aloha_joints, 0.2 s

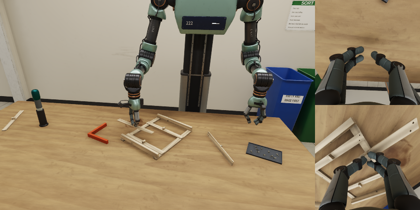R joints -1 14 89 14 -88 150, 408 -324 65, -1 0 -100, -87 -49 1, 0, tips 0 -10 145, 12 9 147, -12 6 147. L joints -20 13 107 12 -88 94, 304 299 69, -1 1 -100, 0 -100 -1, 16, tips 0 17 146, 12 -16 146, -12 -16 146. Torso joints 864. Base. Camera 1302 -99 605, -90 -11 -43, -13 99 1
[-0.346, 0.230, 1.871, 0.206, -1.533, 1.638, 0.13, 0.000, 0.017, 0.146, 0.012, -0.016, 0.146, -0.012, -0.016, 0.146, -0.015, 0.242, 1.545, 0.247, -1.542, 2.623, 0.00, 0.000, -0.010, 0.145, 0.012, 0.009, 0.147, -0.012, 0.006, 0.147, 0.864, 0.000, 0.000, 0.000]

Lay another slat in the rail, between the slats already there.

[-0.346, 0.231, 1.872, 0.207, -1.533, 1.638, 0.13, 0.000, 0.018, 0.146, 0.012, -0.016, 0.146, -0.012, -0.016, 0.146, 0.064, 0.105, 1.481, 0.110, -1.557, 2.655, 0.00, 0.000, -0.007, 0.144, 0.012, 0.006, 0.146, -0.012, 0.006, 0.147, 0.864, 0.000, 0.000, 0.000]
